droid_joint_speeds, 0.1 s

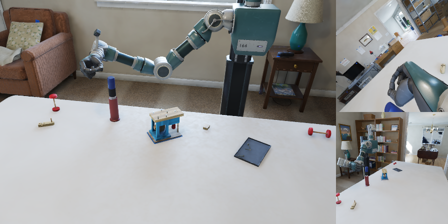R joints 15 42 67 69 79 -86 17, 431 -631 240, 67 71 -20, 73 -69 0, 0, tips 17 41 106, 19 51 107, 6 44 68, -10 42 60, -21 41 55. Torso joints 649. Base. Camera 1397 -197 662, -85 -12 -51, -15 99 1

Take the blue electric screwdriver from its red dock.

[0.06, -0.32, 0.23, 0.01, 0.04, 0.29, 0.01, 1.00, 0.000, 0.000, 0.000, 0.000, 0.000, 0.000, 0.000, 0.000, 0.000, 0.000, 0.000, 0.000, 0.000, 0.000, 0.000, 0.000, 0.000, 0.000, 0.00]
